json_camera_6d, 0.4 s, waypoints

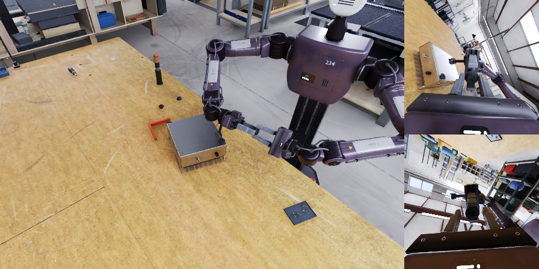R 210 -15 1000, 81 41 -42, 51 -14 85, 50. L 223 -9 997, -81 -41 42, 29 -90 -32, 32. Base. Camera 1748, 0 -71 -70
{"right": {"position": [0.210, -0.015, 1.000], "rotation": [-0.290, 0.901, 0.323, 0.511, -0.140, 0.848], "gripper": 0.050}, "left": {"position": [0.223, -0.009, 0.997], "rotation": [-0.508, 0.138, -0.850, 0.293, -0.900, -0.322], "gripper": 0.032}, "base": [0.000, 0.000, 0.000]}

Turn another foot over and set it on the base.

{"right": {"position": [0.209, -0.015, 1.001], "rotation": [-0.288, 0.901, 0.323, 0.511, -0.141, 0.848], "gripper": 0.040}, "left": {"position": [0.223, -0.009, 0.997], "rotation": [-0.508, 0.138, -0.850, 0.293, -0.900, -0.322], "gripper": 0.028}, "base": [0.000, 0.000, 0.000]}
